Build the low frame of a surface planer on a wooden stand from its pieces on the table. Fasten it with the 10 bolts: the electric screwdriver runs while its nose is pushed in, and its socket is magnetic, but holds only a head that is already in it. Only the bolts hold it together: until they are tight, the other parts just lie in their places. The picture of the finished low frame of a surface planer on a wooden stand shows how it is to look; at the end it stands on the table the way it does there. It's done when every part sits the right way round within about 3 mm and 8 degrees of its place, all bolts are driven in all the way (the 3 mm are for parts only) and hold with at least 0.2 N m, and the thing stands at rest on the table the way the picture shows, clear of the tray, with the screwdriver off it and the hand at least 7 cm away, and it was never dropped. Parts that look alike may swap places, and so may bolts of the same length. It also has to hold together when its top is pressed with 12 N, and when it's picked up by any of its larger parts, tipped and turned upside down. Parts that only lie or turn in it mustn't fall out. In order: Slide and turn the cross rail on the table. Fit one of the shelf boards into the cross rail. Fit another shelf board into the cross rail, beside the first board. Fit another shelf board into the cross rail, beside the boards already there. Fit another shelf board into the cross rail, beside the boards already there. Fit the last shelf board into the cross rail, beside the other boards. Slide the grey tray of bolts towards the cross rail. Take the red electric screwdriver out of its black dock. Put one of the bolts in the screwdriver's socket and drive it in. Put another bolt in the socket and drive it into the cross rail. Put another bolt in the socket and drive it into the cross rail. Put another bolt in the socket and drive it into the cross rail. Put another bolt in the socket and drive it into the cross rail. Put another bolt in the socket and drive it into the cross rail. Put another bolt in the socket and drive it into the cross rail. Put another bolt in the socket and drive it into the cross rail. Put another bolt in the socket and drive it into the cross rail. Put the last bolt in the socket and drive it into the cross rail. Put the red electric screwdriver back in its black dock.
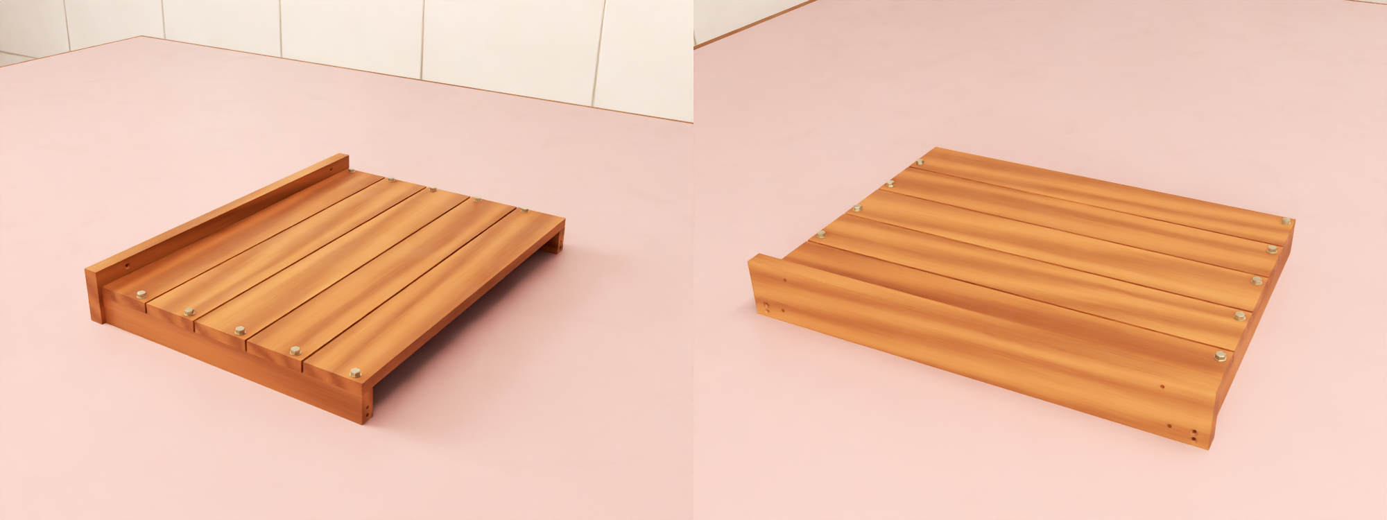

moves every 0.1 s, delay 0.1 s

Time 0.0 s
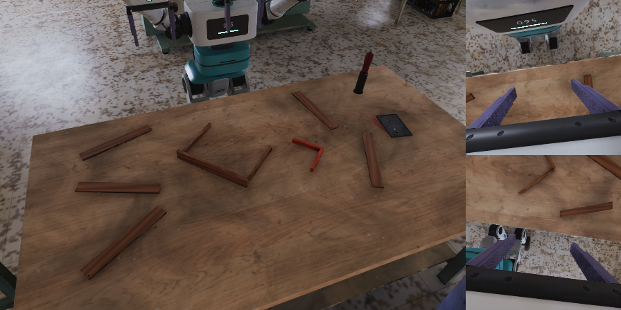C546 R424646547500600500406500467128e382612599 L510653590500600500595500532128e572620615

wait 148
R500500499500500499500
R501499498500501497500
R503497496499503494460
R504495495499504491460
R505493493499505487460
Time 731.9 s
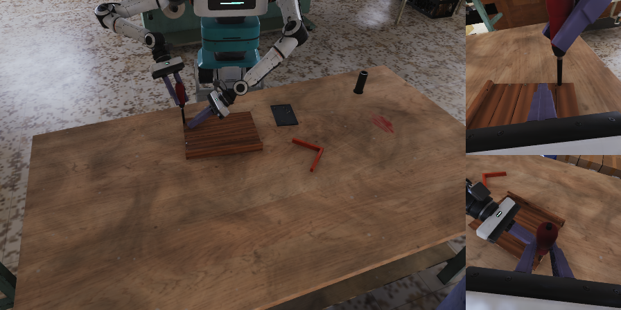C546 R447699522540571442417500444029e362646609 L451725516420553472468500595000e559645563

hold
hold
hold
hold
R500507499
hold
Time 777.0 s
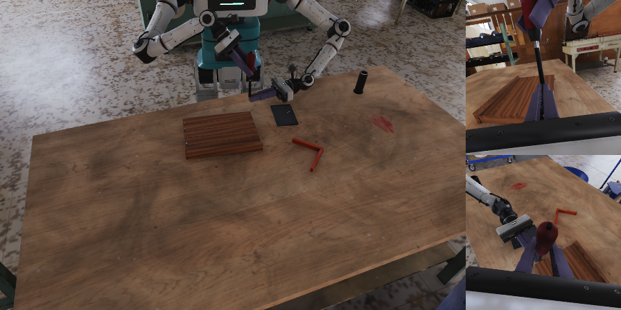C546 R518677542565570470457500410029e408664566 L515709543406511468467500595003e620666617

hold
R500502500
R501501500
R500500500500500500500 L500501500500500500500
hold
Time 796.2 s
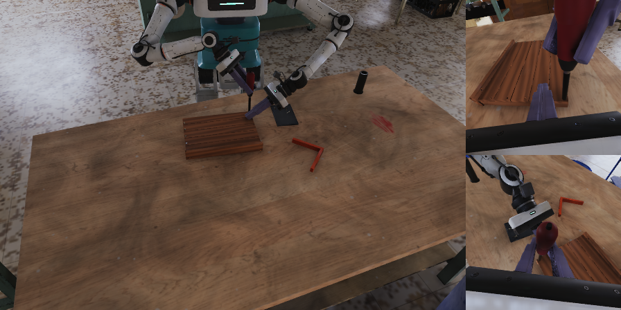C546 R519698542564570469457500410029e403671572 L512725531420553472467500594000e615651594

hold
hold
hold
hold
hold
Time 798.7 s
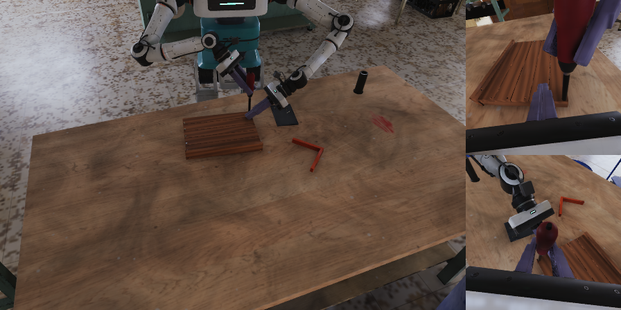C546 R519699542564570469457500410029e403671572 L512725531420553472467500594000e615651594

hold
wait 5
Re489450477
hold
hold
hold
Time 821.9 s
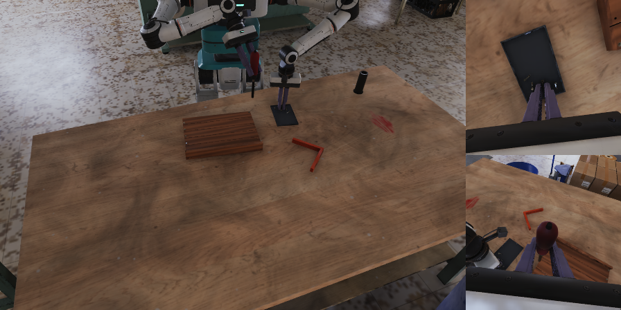C546 R520670530540571441417500444029e422643554 L554734559500600499400500507008e614629588

hold
L499500500
hold
L499501500
L500501499
hold
L500502499500500500492
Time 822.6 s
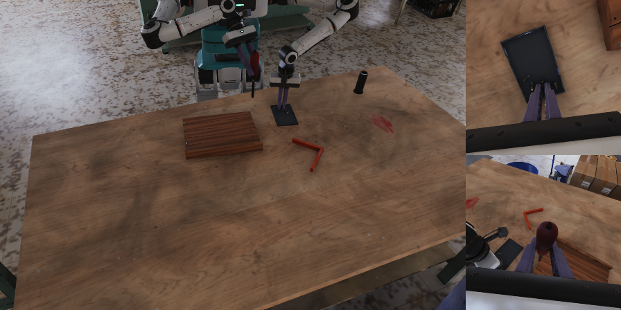C546 R520670530540570441417500444029e422643554 L554734559500600500400500507008e613629588

hold
hold
hold
hold
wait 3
L500501500
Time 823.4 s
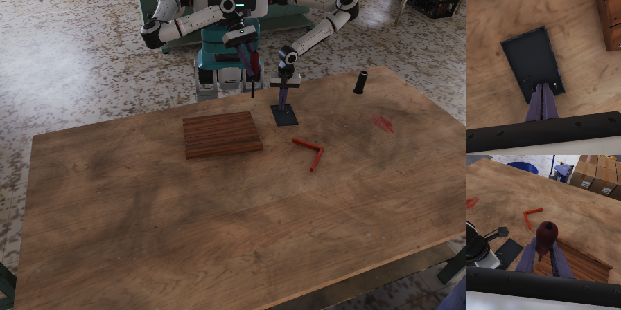C546 R520670530540571441417500444029e422643554 L554734559500600500400500507002e613629588

L500500500
L500498500
L500495500
L500494501
L501494500
L501495499
L500497500
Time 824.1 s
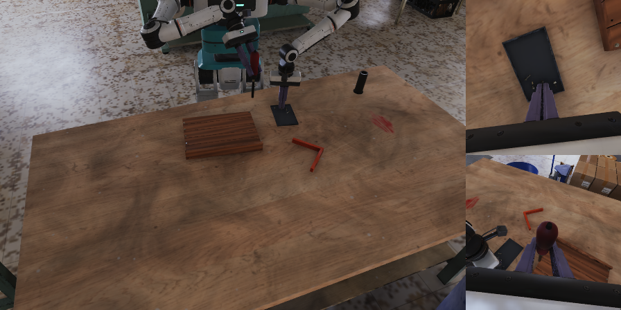C546 R520670530540571441417500444029e422643554 L554732559500600500400500507002e614628588

L500498500
hold
hold
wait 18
L499499500500500500509
L499496500
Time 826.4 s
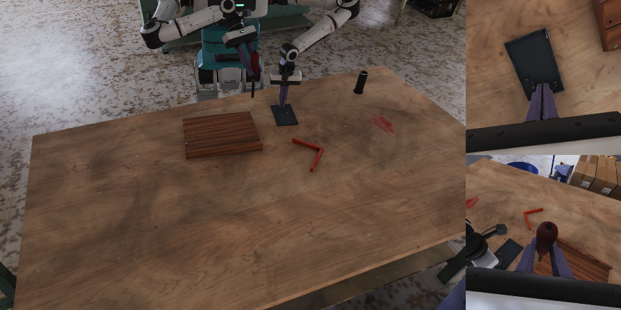C546 R520670530540571441417500444029e422643554 L554731559500600500400500507002e614628589

L498491499499501501500
L497486497498503504500
L494481495498505506500
L491476494497508509500
L488474493495510511500
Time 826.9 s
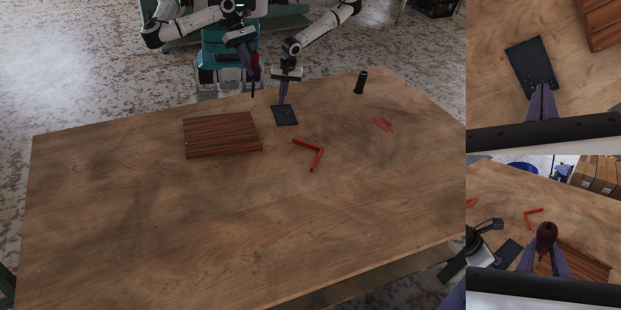C546 R520670530540571441417500444029e422643554 L552723557493600497401493513003e617626592

L487475492493510512500
L487477490493511512500
L487481491493511513500
L487483491492511513500
L487484491491510512500
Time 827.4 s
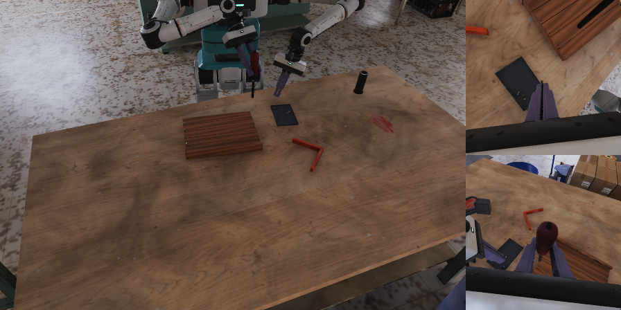C546 R520670530540571442417500444029e422643554 L545710553469594489410474535003e624625603

L488485491490510512500
L489487491490510512500
L489489491490510511500
L489490490489509511500
L489492491489509511500
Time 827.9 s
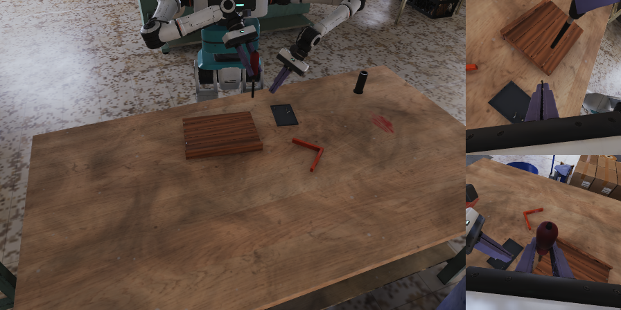C546 R520670530540571441417500444029e422643554 L538703548446582481426464557003e628629611

L489492491488509511500
L488493491487508511500
L489494491487508511500
L489496492487508511500
L488498493486507510500
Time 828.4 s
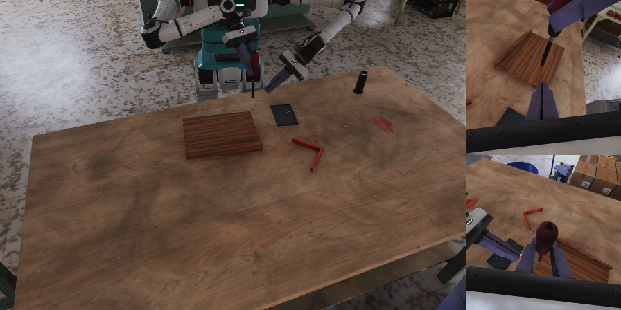C546 R520670530540571441417500444029e422643554 L532699543426563474444466575003e629634615

L488499493486506510500
L490501491486506510500
L490504491485505510500
L490506492484504510500
L491508492484504510500
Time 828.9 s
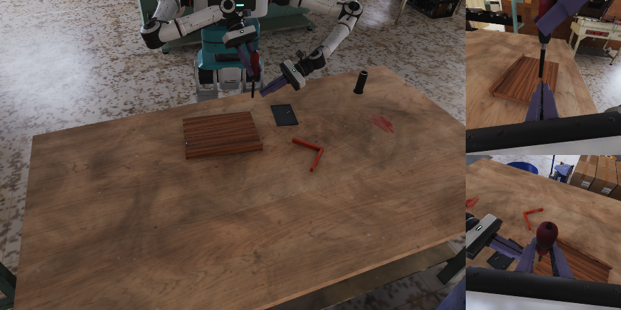C546 R520670530540571442417500444029e422643554 L526700538413539469459478588003e628646615

L492511492485503510500
L490512493485503509500
L489512494486502507500
L489511494490501506500
L489508495493501504500e488517494
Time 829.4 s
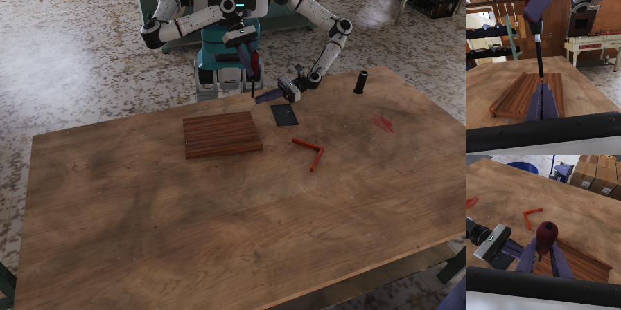C546 R520670530540571441417500444029e422643554 L521706534407515467466496594003e621665615

L490505496496501502500
L493502498
L496501498
hold
L500500500
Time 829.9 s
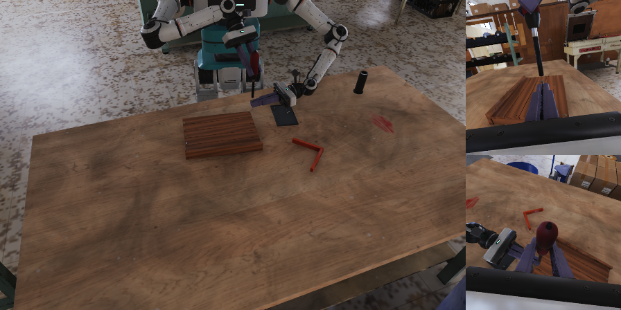C546 R520670530540571441417500444029e422643554 L517708532406510467467499594003e617670613

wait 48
R500500500
R499501500
R499503500
R499505500
R498505500
